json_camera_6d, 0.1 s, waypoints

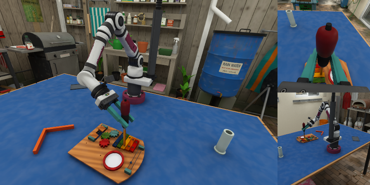R -39 109 477, 70 70 -15, -52 36 -78, 29. Camera 485, 7 -89 -46
{"arm": {"position": [-0.039, 0.109, 0.477], "rotation": [0.488, -0.620, -0.614, -0.518, 0.360, -0.776], "gripper": 0.029}}

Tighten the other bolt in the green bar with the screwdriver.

{"arm": {"position": [-0.038, 0.106, 0.475], "rotation": [0.487, -0.621, -0.614, -0.519, 0.359, -0.776], "gripper": 0.019}}
